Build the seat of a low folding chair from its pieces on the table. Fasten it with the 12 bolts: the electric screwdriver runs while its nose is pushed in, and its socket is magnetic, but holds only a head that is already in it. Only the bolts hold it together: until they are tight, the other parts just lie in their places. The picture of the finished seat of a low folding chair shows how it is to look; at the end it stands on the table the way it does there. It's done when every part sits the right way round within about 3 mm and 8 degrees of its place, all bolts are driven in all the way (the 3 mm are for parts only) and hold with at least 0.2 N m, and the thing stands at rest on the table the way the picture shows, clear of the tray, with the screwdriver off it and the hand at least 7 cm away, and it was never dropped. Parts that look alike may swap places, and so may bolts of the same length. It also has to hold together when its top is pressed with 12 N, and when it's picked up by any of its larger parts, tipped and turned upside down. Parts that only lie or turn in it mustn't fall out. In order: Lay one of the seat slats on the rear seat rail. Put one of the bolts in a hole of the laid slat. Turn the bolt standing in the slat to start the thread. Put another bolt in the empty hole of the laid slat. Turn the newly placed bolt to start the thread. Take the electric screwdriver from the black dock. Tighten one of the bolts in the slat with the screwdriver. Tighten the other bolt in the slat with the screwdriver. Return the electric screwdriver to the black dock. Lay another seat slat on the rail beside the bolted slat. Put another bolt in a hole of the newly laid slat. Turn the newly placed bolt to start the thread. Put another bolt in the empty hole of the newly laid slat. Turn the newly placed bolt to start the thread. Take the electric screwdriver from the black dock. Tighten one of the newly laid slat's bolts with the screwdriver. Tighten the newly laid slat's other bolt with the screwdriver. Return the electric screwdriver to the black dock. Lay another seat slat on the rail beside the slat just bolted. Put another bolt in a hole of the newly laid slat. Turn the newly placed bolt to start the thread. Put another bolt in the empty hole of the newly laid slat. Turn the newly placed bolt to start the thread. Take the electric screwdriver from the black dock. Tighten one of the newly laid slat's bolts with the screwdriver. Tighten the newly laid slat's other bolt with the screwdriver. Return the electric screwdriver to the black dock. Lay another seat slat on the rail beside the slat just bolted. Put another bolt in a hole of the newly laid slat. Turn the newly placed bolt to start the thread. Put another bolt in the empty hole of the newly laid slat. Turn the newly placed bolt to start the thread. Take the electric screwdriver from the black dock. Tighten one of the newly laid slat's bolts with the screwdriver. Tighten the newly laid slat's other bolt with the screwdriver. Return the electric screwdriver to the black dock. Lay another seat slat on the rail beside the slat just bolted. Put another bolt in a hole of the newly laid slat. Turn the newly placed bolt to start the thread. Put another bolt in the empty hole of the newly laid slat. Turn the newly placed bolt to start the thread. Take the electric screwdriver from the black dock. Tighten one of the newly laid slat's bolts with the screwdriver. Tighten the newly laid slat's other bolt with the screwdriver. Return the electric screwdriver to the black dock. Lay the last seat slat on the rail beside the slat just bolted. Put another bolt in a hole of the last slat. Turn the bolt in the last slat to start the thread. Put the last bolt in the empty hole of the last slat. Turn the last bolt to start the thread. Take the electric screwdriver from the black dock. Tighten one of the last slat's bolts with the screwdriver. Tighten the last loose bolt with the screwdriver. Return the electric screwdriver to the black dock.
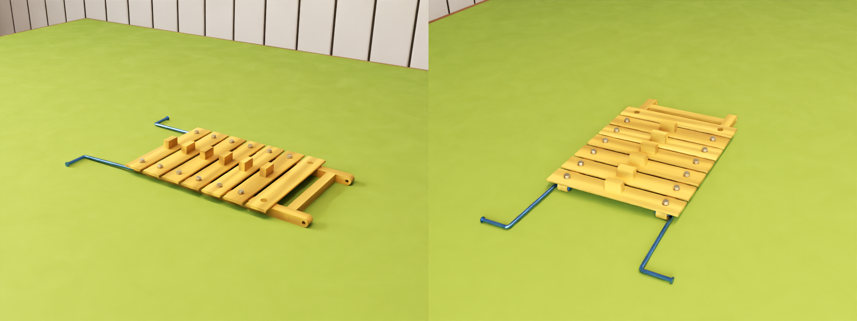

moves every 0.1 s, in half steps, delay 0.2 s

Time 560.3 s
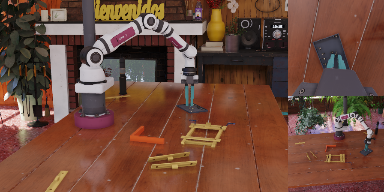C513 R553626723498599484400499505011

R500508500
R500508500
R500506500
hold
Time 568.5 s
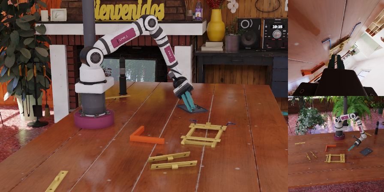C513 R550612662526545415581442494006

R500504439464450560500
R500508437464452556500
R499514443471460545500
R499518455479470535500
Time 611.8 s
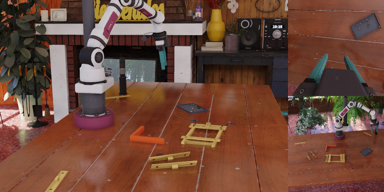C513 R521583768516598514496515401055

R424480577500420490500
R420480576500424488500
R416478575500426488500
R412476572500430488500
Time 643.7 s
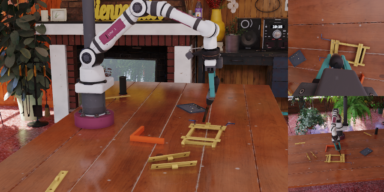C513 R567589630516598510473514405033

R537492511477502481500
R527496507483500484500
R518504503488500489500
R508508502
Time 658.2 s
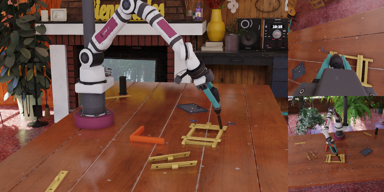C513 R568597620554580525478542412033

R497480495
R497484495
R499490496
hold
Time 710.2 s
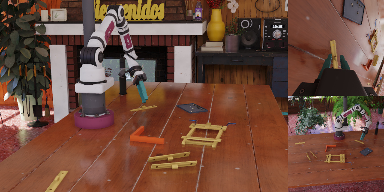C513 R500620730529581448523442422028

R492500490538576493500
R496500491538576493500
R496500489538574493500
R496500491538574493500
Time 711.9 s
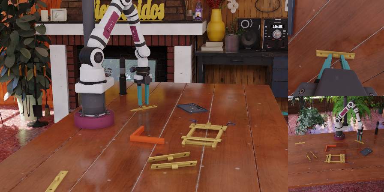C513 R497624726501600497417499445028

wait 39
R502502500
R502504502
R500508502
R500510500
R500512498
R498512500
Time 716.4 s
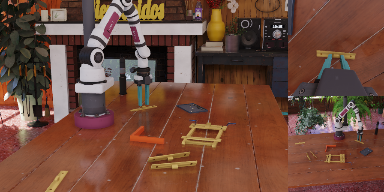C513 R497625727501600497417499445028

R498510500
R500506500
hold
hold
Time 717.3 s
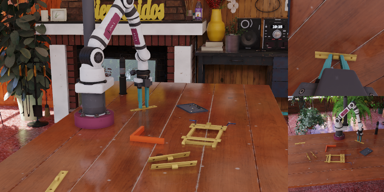C513 R497627726501600497417499445024

R500500500500500500496
hold
R500500498500500500496
hold
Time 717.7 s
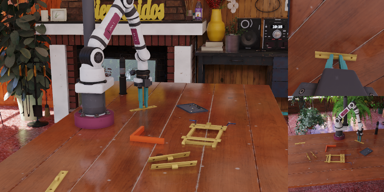C513 R497627726501600497417499445018

R500500500500500500496
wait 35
R500498500
R500496500
R500490500
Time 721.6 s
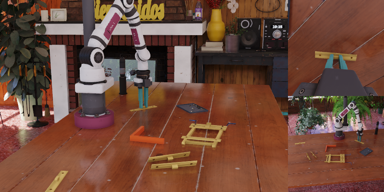C513 R497627726501600497417499445017

R502486498
R506482491
R514480482500504502500
R526480460500508502500
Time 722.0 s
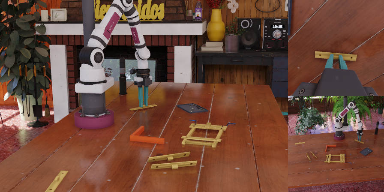C513 R497626726501600497417499445017

R540482441498512500500
R550486422498516498500
R555486409498522498500
R558488403496526499500
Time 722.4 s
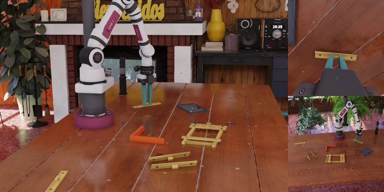C513 R504621716500600498413499450017

R558488401496526499500
R558490403496528499500
R560492404496530497500
R561494406494532499500
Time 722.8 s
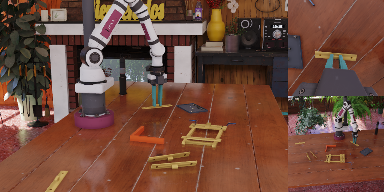C513 R516618696499600499406499467017

R563496408496532499500
R563496407496532499500
R563498407496532497500
R564498405496532497500
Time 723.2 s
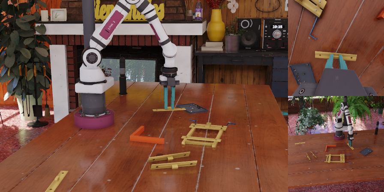C513 R529617677498600499401498490017

R566500405496530499500
R564500405496528499500
R562500404496528497500
R561502406496524497500
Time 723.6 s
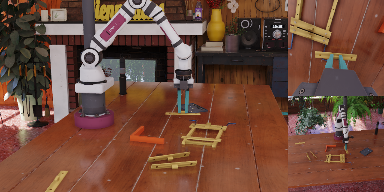C513 R543617657497600499401498512017

R563508410496520497500
R554512423496516497500
R540516443498512498500
R523522464
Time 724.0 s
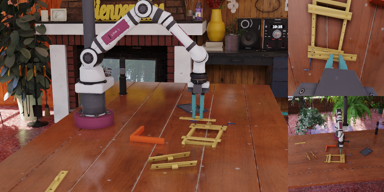C513 R556617638498600498404498528017

R512524482
R505522495
R500518498498502500500
R500512500
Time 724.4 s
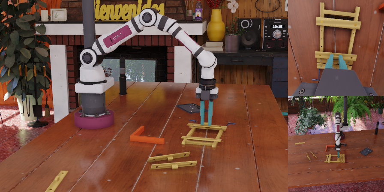C513 R560622632498600498405499532017

R500506502500500500500
hold
R500502500
hold
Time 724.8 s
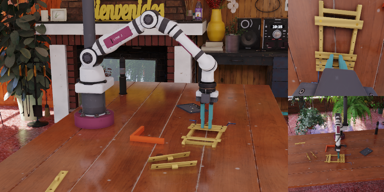C513 R560624632498600498405499533017

hold
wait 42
R502502502
hold
R502502502
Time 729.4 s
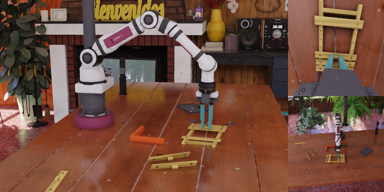C513 R560624632498600498405499533017

R500502502
hold
R500502500
hold
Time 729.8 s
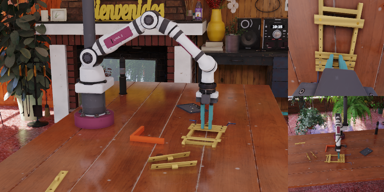C513 R560625632498600498405499533017

R500502500
R500502500
hold
R500504500
hold
hold
hold
hold
R500502500
hold
R500504500
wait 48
R500502500500500500515
R500502500500500500509
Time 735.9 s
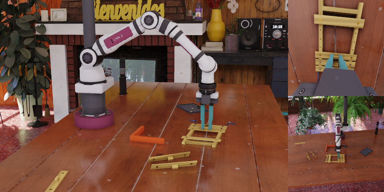C513 R560625632498600498405499533017

hold
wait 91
R500498500
R500494500
R500488500
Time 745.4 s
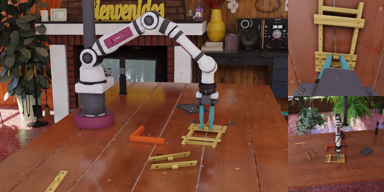C513 R560625632498600498405499533026

R500482502
R498478508500496500500
R497476518500492500500
R497476534498482500500
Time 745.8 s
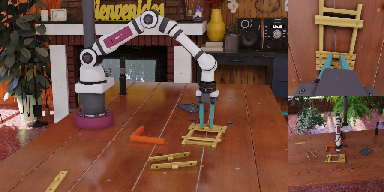C513 R560623632498600498405499532026

R495478554498470500496
R495484575498456498500
R496490591498444498500
R496494601496432497496
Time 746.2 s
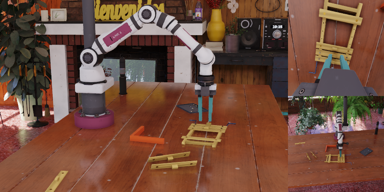C513 R559617642500600496401501515026

R494496603496422497500
R494496603496418497496
R496498603496416497500
R498502604496416497496
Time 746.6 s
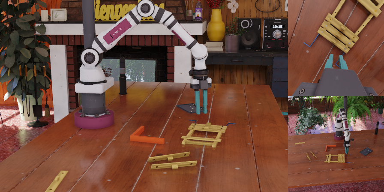C513 R558616662505600494407502464015

R497506599498416498500
R494508601498416498500
R493510607496418497500
R495512609496424497500
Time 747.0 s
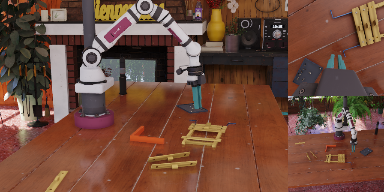C513 R557617680511599494439502421011

R494516611498428498500
R495518599500440498500
R494518584500454498500
R496518560500468498500
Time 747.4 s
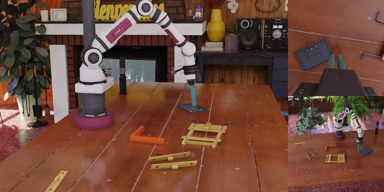C513 R556619702514599498491499400011

R499518538500480498500
R500516520
R498514508
R498510502
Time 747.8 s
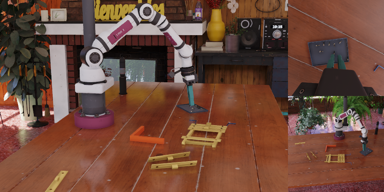C513 R555623716516599501517498402011

R498506500
hold
R500502500
hold
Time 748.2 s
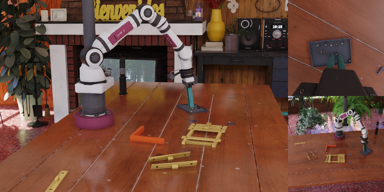C513 R555625717516599502517499402011

hold
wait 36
R500500500500498500500
hold
R500502500500496500500
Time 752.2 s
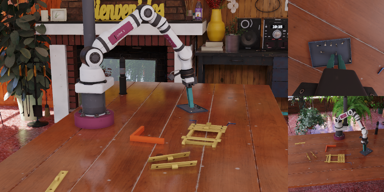C513 R555625717516599502517499402011

R500506500500496500500
R498510500500496500500
R498510500
R500508500
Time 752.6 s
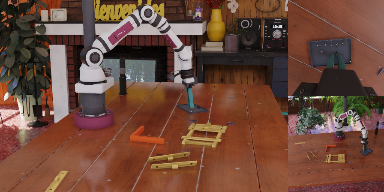C513 R555626717516599502520499402011

R500506500
R500504500
hold
hold
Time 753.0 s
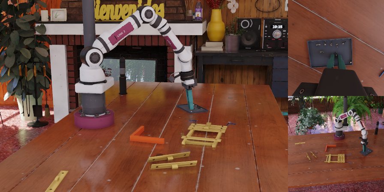C513 R554628717516599502521499402011

R500500500500500500497
hold
R500500500500500500497
R500500500500500500497
hold
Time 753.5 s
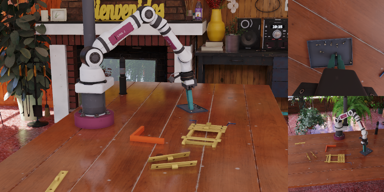C513 R554628717516599502521499402007

hold
hold
hold
hold
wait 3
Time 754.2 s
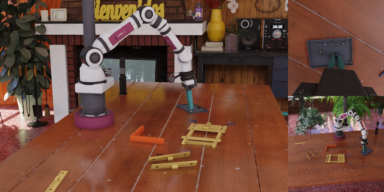C513 R554628717516599502521499402006

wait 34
R500496500
R500492500
R500490498
R500486492500498502500
R500482480495496503500
R504482460490490508500
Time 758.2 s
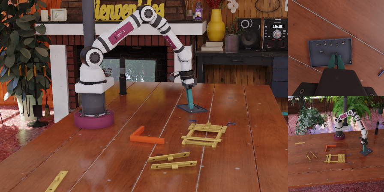C513 R554627716516599502521499402006

R510482437483484515500
R515484415475476522500
R515484401466468526500
R516484389459462531500
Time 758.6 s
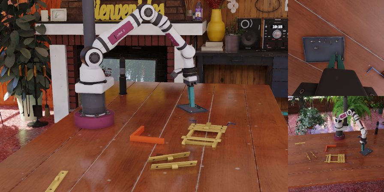C513 R556622706508600495530492405006

R516482379454458536500
R519484375451456539500
R524484376449454541500
R528486379447452541500
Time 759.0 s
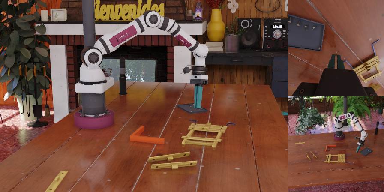C513 R560618682490594467559479422006

R528488379447450541500
R528490381449452539500
R529494383452454537500
R530498390455458532500
